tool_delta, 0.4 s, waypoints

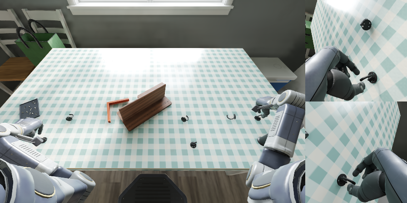R 579 577 352, 38 91 -17, 3 17 99, 8, tips 15 30 124, 16 63 125, 6 44 74, -10 40 66, -21 40 60. L -536 562 223, -38 92 -11, -3 -13 -99, 8, tips 15 -30 125, 16 -63 125, 7 -43 74, -9 -41 65, -22 -39 59. Base. Head 0 53. Camera 622, 0 80 60, 100 0 0

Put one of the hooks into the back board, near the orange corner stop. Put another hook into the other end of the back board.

R500500500500500500499t500500500i500500500m500500500r500500500l500500499 L500499511495498500501t500500500i500500500m500500500r500500500l500500500 B500500500
